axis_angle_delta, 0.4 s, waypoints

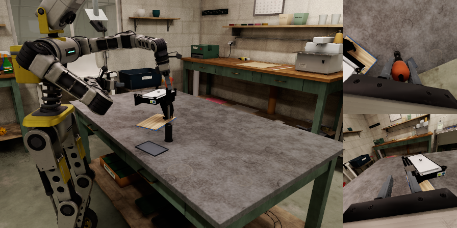R 280 225 1036, 56 81 -18, 82 -57 -1, 38. L 569 51 1060, 26 0 -97, 0 -100 0, 34. Base. Camera 567 -1196 1336, 1 95 -32, 100 -1 0

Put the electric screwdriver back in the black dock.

right position: 0.0 0.0 0.0; rotation: 0.98 -0.18 -0.06 0.1
left position: -0.1 0.0 -1.1; gripper: 2.4
base: 0.0 0.0 0.0
